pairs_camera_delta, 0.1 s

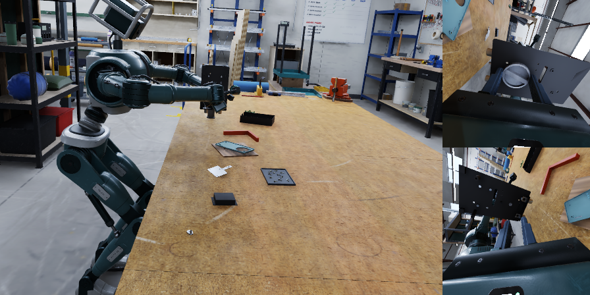R -30 -191 1609, -5 -2 100, 49 87 4, 22. L -33 -218 1743, 1 30 -95, 7 -95 -30, 55. Base. Camera 511, 6 -95 -30

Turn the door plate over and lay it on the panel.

R: position x=-1 y=-13 z=+11 rotation rx=+7.1 ry=-0.8 rz=+15.5 | L: position x=-1 y=-2 z=-1 rotation rx=-0.4 ry=+0.1 rz=-0.2 grip=-10 | base forward=+0 left=+0 turn_left=+0.0
